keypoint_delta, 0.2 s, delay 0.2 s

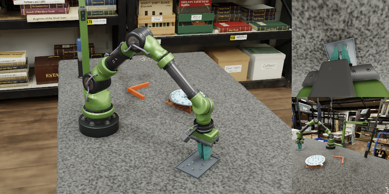R 223 754 1101, 12 98 13, 73 0 -68, 12. Camera 1534, 0 43 90, 100 -1 0

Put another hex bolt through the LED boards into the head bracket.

R500500500503500497497500503
